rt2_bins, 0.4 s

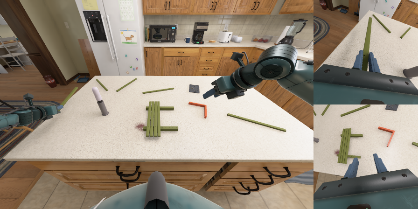R 481 -229 282, 56 21 -80, 28 -96 -6, 45. L 606 605 110, 87 16 -47, 18 -98 1, 17. Base. Head 0 39. Camera 115 0 527, 78 0 -63, 0 -100 0

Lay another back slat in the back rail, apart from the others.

0 124 134 135 133 133 137 151 127 129 169 128 128 128 236 128 128 128 128 128
